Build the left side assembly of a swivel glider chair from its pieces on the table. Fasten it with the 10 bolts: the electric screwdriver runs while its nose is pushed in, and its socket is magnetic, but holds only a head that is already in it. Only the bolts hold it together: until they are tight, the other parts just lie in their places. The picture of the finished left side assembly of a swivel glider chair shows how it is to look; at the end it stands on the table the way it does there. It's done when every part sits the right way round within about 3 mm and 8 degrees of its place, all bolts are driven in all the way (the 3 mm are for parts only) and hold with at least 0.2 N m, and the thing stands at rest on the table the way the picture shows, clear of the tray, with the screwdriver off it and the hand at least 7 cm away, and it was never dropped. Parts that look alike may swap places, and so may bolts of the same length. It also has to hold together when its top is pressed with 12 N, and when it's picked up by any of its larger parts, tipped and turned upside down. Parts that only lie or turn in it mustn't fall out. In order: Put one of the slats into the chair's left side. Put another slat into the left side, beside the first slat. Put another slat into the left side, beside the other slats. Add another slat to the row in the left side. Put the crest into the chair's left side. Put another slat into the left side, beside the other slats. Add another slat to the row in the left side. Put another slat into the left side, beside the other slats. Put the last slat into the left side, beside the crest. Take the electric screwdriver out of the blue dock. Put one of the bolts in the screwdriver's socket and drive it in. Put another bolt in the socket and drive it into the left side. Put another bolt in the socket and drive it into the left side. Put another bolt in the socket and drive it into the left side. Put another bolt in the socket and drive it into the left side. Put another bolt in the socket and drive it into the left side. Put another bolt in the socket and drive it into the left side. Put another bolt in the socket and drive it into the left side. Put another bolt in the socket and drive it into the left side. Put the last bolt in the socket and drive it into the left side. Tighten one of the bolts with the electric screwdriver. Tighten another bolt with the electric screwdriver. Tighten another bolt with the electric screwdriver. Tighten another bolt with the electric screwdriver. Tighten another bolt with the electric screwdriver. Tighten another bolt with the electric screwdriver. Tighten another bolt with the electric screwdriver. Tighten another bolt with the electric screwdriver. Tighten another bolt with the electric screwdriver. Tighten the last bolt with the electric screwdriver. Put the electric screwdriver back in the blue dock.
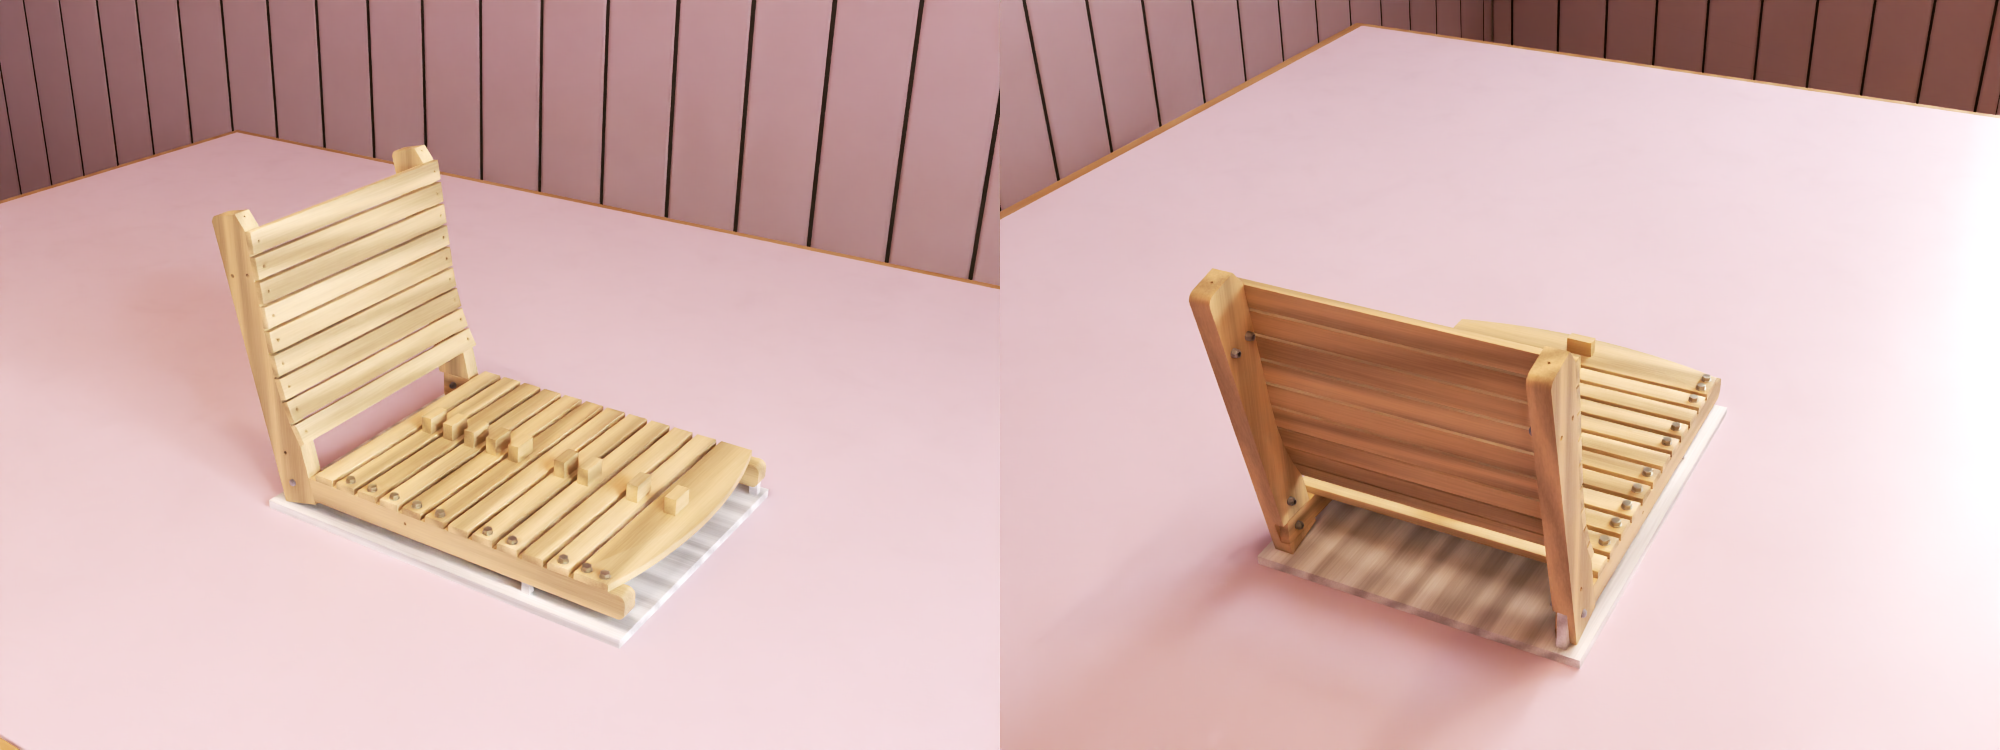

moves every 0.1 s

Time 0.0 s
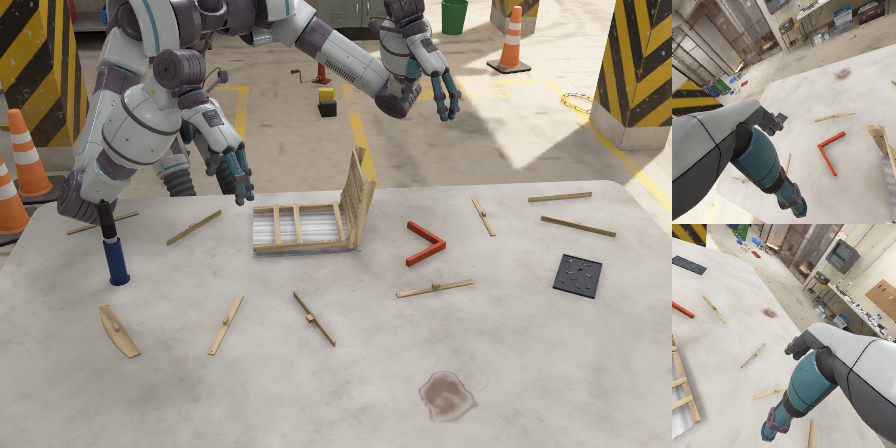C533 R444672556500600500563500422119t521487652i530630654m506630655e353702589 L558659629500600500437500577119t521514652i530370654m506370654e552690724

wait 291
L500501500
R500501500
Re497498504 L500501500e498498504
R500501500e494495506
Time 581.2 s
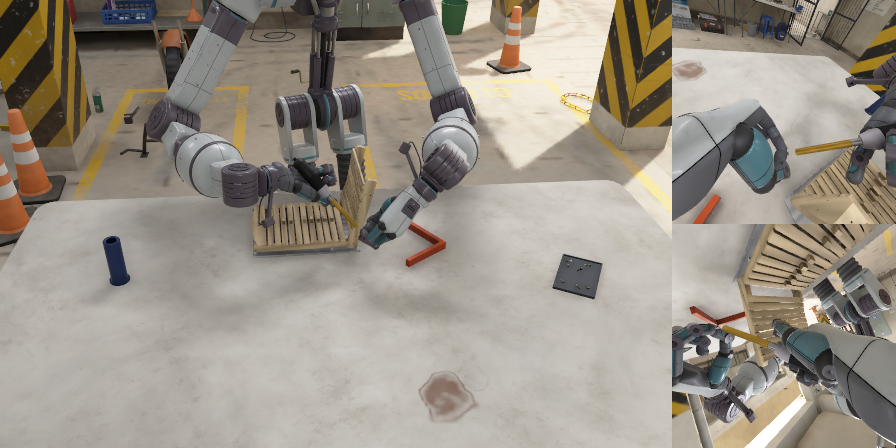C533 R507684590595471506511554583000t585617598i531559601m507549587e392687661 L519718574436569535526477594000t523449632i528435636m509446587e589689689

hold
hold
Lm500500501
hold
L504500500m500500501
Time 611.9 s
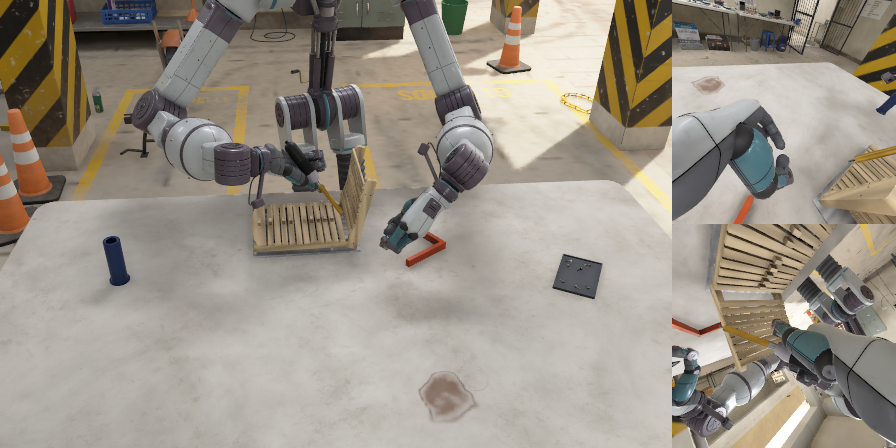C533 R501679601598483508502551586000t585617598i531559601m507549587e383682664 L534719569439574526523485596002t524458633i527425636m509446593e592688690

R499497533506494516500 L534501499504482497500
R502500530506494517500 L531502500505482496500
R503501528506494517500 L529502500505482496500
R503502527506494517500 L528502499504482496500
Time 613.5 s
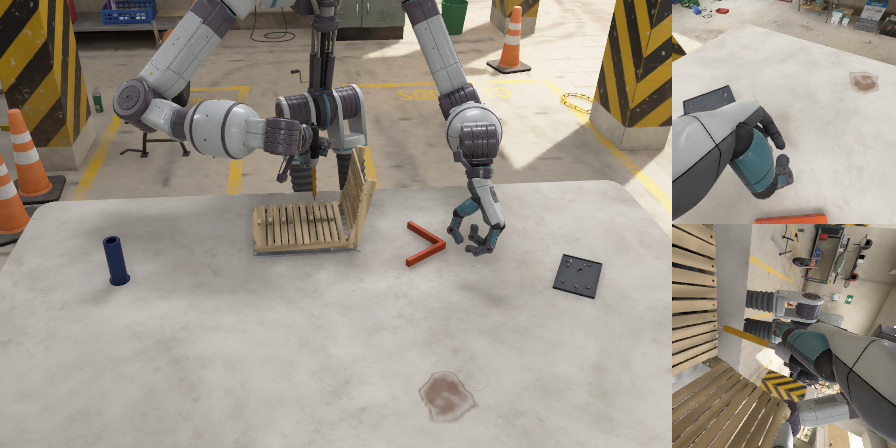C533 R504699642585543532459513590000t585617598i531559601m507549587e375670655 L579723565451586485425467557002t524458633i527425636m509446593e597691703

R500501501 L519502500505482496500
R500502501 L519503500505482495500
L520502499506483495500e498497488
L521501499506483496500e505492486
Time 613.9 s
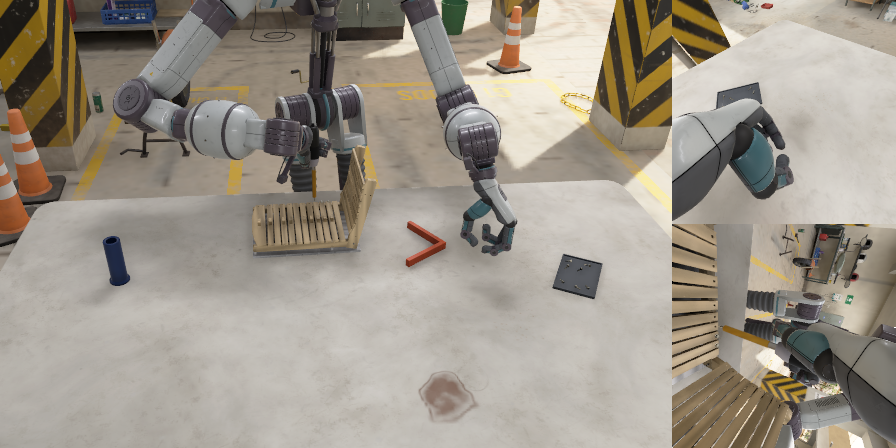C533 R504699642584543532459513590000t585617598i531559601m507549587e375671655 L588724565461590480411468532002t524458633i527425636m509446593e594691699

L522501498505482496500
L522502497505482495500
L520504498506483496500e503490482
L520502498506483496500e511485482
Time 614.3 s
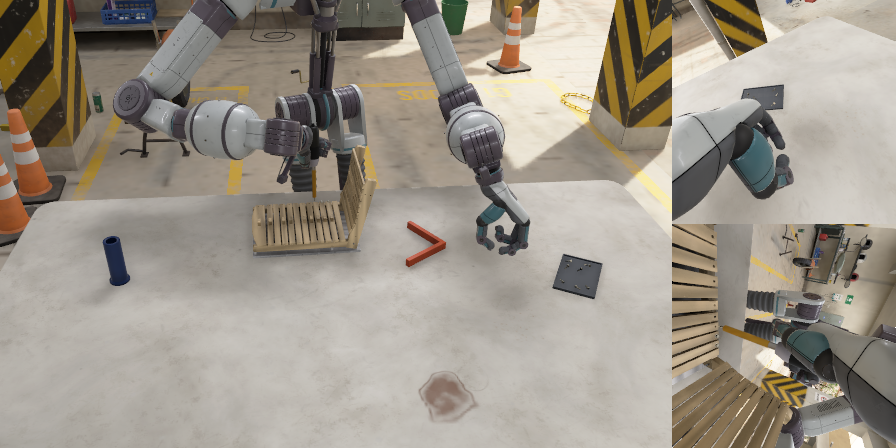C533 R504699642584543532459513590000t585617598i531559601m507549587e375671655 L598725564472593477404472505002t524458633i527425636m509446593e595688693

L523502498506483495500
L523503498505483496500
L522504499505482496500
L523504499505482496500
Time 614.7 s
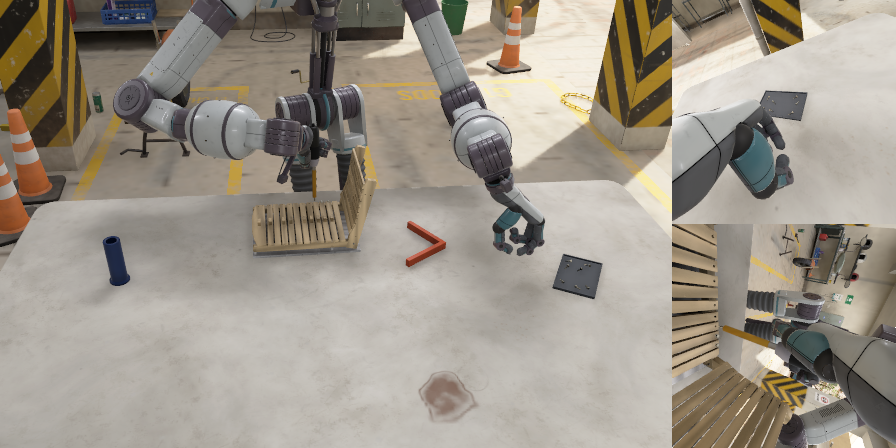C533 R504699642584543532459513590000t585617598i531559601m507549587e375671655 L609726563483596478405478478002t524458633i527425636m509446593e595683685

L524503497505483496500e496486476
L527504496506483496500
L528505496505482496500
L529507497505482496500
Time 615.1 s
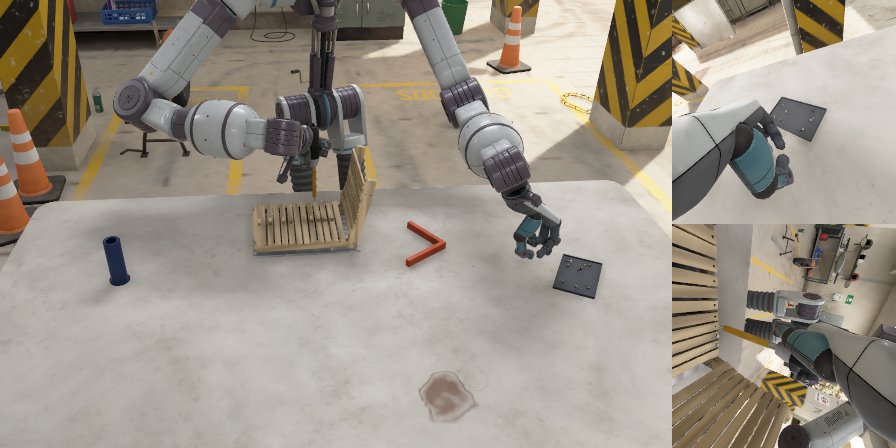C533 R504699642584543532459513590000t585617598i531559601m507549587e375670655 L621728562493598482414485452002t524458633i527425636m509446593e593677675

L530508496505483496500
L531508495505485496500
L526512496503489497500
L519514498502494497500
